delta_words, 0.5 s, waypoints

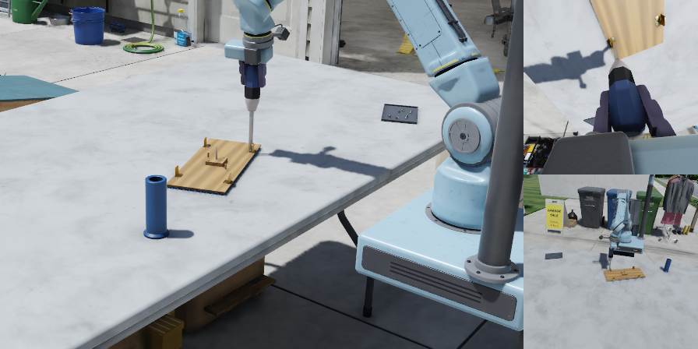R 15 500 1828, 7 98 16, -91 0 41, 33. Base. Camera 680, 1 37 93, 100 -4 0

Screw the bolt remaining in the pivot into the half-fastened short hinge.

R down 4 tipaway 0 close 33 B500500500
